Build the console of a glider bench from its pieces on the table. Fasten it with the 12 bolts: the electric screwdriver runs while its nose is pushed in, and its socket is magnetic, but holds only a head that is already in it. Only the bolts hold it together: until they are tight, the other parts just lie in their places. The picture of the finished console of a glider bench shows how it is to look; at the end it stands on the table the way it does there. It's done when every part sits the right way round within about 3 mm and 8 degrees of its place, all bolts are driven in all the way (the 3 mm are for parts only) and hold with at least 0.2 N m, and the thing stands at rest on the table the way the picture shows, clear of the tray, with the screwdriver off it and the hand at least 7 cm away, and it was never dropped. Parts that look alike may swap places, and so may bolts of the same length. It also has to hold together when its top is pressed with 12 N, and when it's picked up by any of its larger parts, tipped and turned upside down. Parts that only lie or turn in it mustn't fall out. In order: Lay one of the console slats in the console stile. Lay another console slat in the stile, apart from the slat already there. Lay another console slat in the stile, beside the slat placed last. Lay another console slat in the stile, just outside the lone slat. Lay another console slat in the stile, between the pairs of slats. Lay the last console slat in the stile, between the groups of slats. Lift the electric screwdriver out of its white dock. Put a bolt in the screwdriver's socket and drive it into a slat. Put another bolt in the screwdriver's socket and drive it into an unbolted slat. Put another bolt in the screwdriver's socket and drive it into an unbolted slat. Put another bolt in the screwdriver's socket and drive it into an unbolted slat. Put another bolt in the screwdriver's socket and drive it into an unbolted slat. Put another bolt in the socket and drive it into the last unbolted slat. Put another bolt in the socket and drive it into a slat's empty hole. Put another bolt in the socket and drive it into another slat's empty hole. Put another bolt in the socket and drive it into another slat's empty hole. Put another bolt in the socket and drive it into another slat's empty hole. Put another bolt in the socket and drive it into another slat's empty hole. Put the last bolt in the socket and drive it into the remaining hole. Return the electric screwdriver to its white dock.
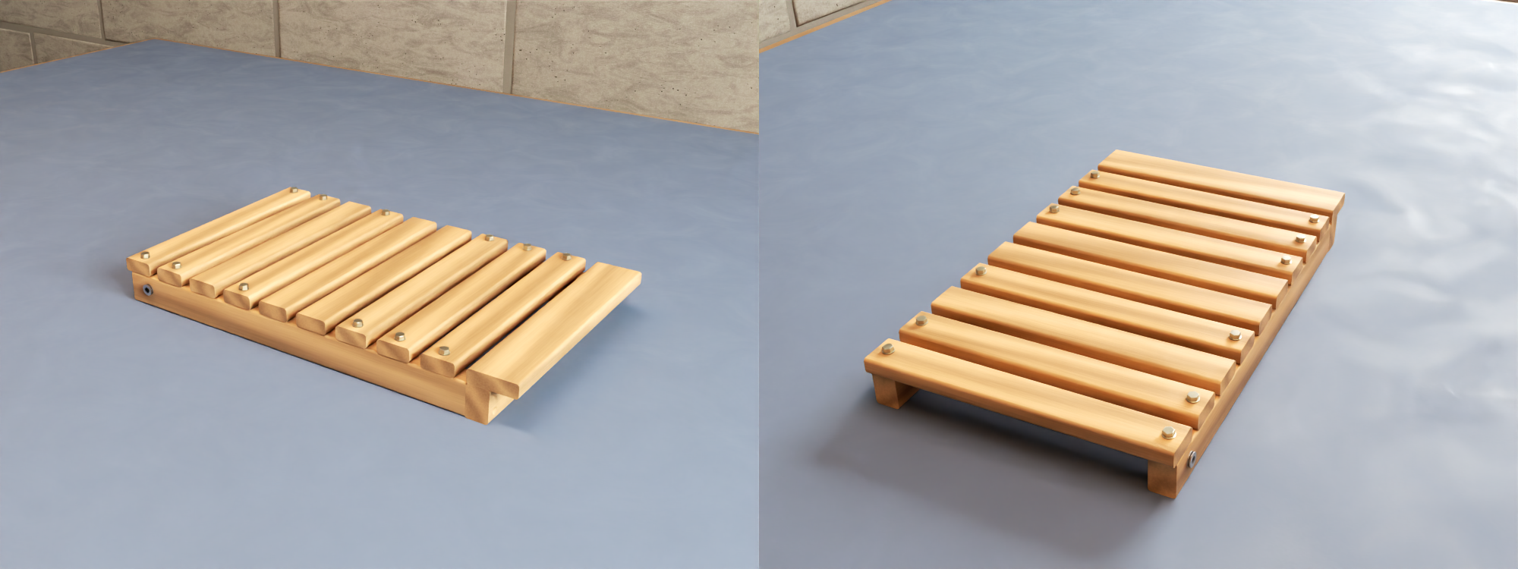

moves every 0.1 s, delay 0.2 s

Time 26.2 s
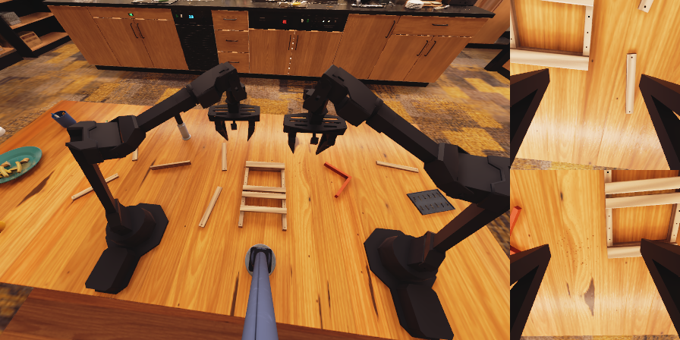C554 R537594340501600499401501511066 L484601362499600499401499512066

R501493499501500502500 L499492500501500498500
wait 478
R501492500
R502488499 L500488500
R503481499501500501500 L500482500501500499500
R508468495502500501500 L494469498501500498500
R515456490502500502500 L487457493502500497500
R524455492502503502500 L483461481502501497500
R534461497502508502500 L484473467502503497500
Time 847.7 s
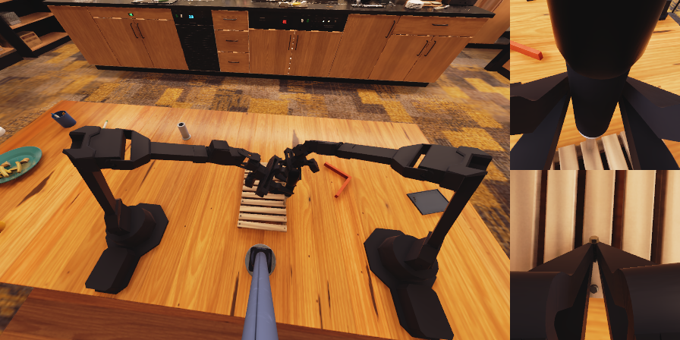C554 R524653357453588497500503600002 L532623324583543466459508409029

hold
hold
R498498500
R499499500
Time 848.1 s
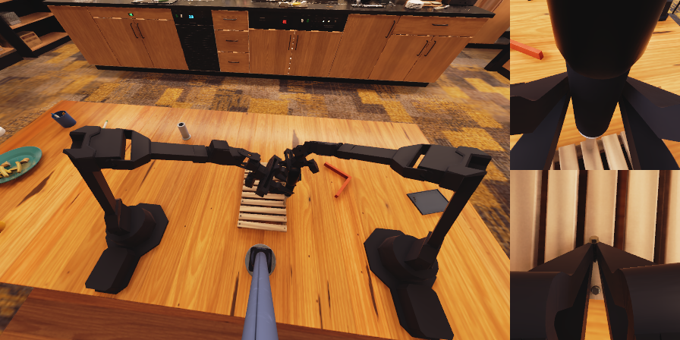C554 R524653357453588497500504600002 L532623324584543466459507409029

R500500500500500500500
hold
R502501499500499499500
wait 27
L499494501501500499500
L502470503501500496500
L503453503502500494500
L503447502502500493500
L502443502
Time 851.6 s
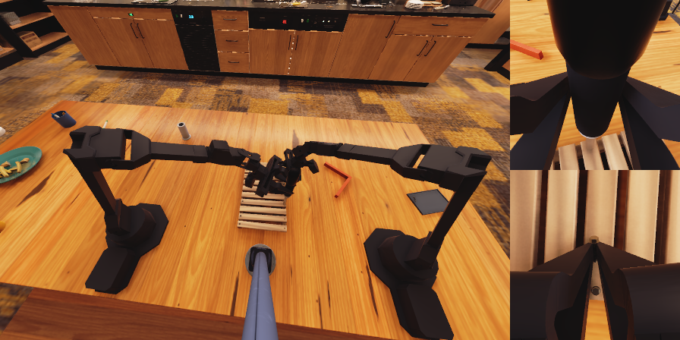C554 R524653357453588497500503600002 L532623324583543466459507409029

L501443501
L500448500
L499450499502500494500
R500492500501500500500 L499449499
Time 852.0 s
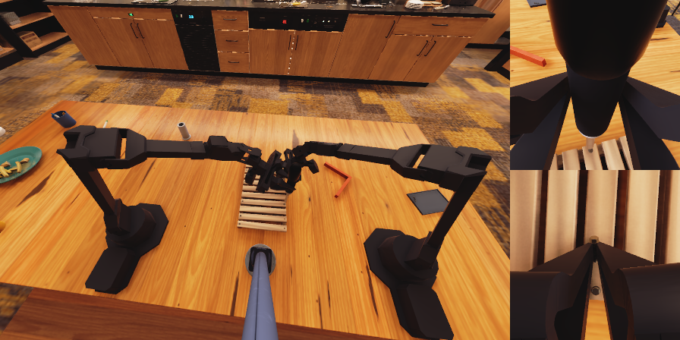C554 R524653357453588497500503600002 L532617324584543466459507409029

R498472502502500503500 L499449499
R498458497501499505500 L500448499
R502453486498495508500 L501449499
R506453473495491514500 L502450500
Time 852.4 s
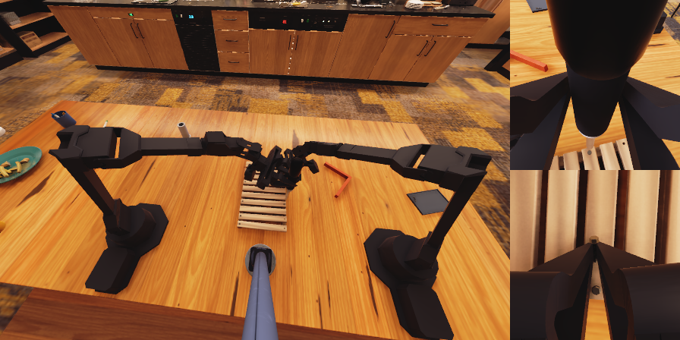C554 R524653356453588497500504600002 L532612325583544466459506409029

R512461456490487519500 L502451501
R515467446486486525500 L503454501
R513467444485487531500 L504456502502501494500
R510466450487491536500 L505459503501500495500
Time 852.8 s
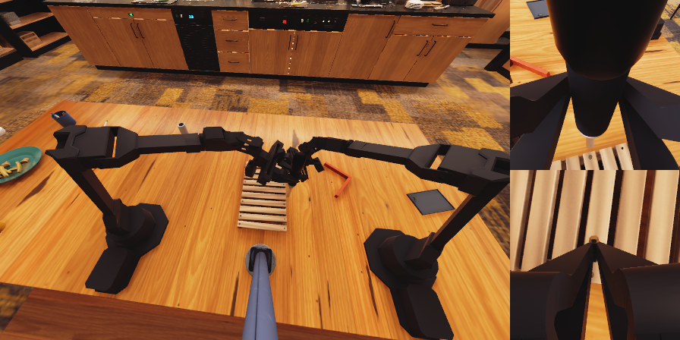C554 R526644349446583486490510599002 L533606325583544466459506409029

R509465459489497539500 L505463504
R509465472493503541500 L505467505501500496500
R510465484497510541500 L505468505501500497500
R513466496501515538500 L505468505
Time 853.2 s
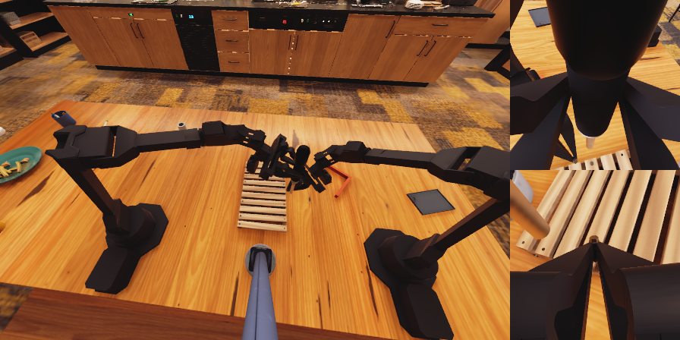C554 R530638332425557466470517594002 L534600325584543466459507409029

R516466506504519533500 L505468506
R514466512506519526500 L505467506
R508463516505514517500 L505467506501499496500
R501464515 L505467507
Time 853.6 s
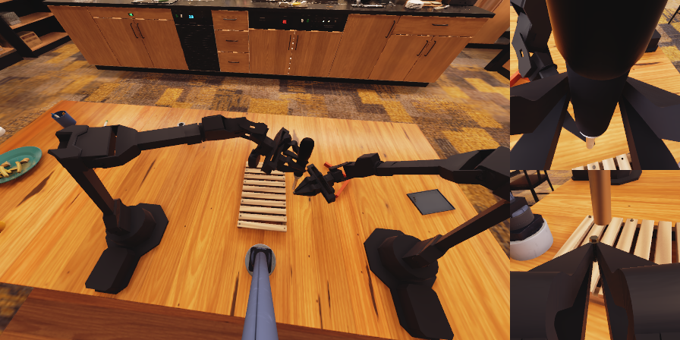C554 R534630327406522475476507597002 L536595326583543465459506409029

R498467512 L504466507
R497472510 L503466507501499497500
R497478508 L503466508501498497500
R498482506504500502500 L503468508502498497500
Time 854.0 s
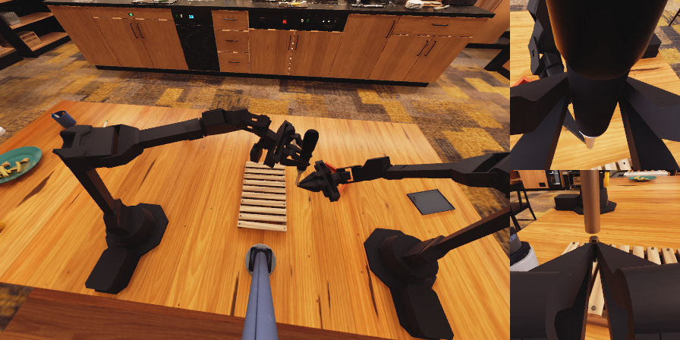C554 R536623331401510487487503599002 L537590328584543466460506409029

R498484505 L502469508502498497500
L501474507502498497500
L500483506501498498500
R499489503 L499489505
